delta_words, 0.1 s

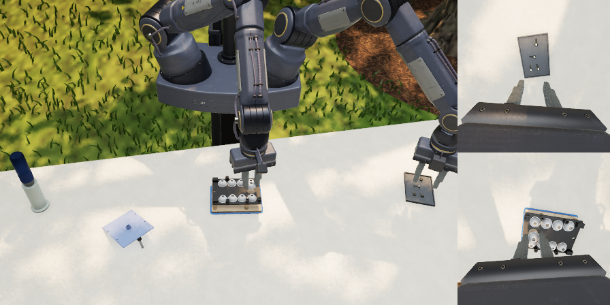R 65 851 766, 0 100 1, -96 0 -26, 21. L 534 833 761, 0 100 0, 90 0 -44, 40. Base. Camera 920, 0 69 72, 100 0 0

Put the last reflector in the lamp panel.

R down 4 away 1 tipaway 0 close 4 L right 0 B500500500
